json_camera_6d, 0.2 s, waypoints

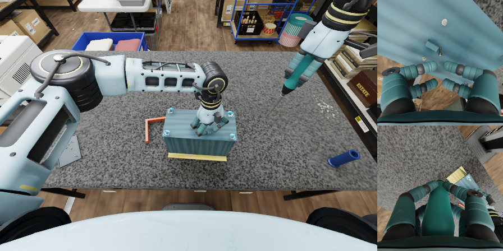R 292 -132 411, 0 52 86, -71 60 -36, 7, tips 21 -11 128, 19 12 129, -19 7 128, -19 -10 128. L 77 19 560, 8 64 77, 89 -39 24, 8, tips 19 12 109, 19 -12 109, -19 -12 109, -19 12 109. Base. Head 0 58. Camera 1440, 0 -53 -85
{"right": {"position": [0.292, -0.132, 0.411], "rotation": [0.705, 0.607, -0.368, -0.710, 0.604, -0.363], "gripper": 0.007, "thumb": [0.021, -0.011, 0.128], "index": [0.019, 0.012, 0.129], "middle": [-0.019, 0.007, 0.128], "ring": [-0.019, -0.010, 0.128]}, "left": {"position": [0.077, 0.019, 0.560], "rotation": [-0.452, -0.664, 0.596, 0.889, -0.391, 0.238], "gripper": 0.008, "thumb": [0.019, 0.012, 0.109], "index": [0.019, -0.012, 0.109], "middle": [-0.019, -0.012, 0.109], "ring": [-0.019, 0.012, 0.109]}, "base": [0.000, 0.000, 0.000], "head": [0.001, 1.013]}

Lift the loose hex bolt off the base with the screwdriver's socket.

{"right": {"position": [0.292, -0.133, 0.409], "rotation": [0.700, 0.606, -0.378, -0.714, 0.600, -0.361], "gripper": 0.000, "thumb": [0.018, 0.008, 0.118], "index": [0.019, -0.020, 0.107], "middle": [-0.019, -0.020, 0.108], "ring": [-0.019, 0.018, 0.109]}, "left": {"position": [0.073, 0.018, 0.569], "rotation": [-0.452, -0.664, 0.596, 0.889, -0.391, 0.238], "gripper": 0.008, "thumb": [0.019, 0.011, 0.109], "index": [0.019, -0.012, 0.109], "middle": [-0.019, -0.012, 0.109], "ring": [-0.019, 0.012, 0.109]}, "base": [0.000, 0.000, 0.000], "head": [0.000, 1.013]}
